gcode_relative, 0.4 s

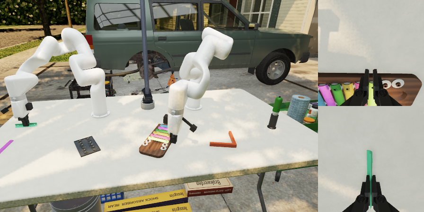R 151 -755 789, 1 0 -100, -100 3 -1, 3. L 496 72 805, -2 -3 -100, 86 -52 0, 8. Camera 1308 -144 1360, -90 16 -41, 17 99 0

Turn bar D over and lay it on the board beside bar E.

T1 G91 G1 X0.0 Y0.0 Z0.0 A0.0 B0.0 C0.0 S0.3
T2 G91 G1 X0.0 Y0.0 Z0.0 A0.0 B0.0 C0.0 S9.3
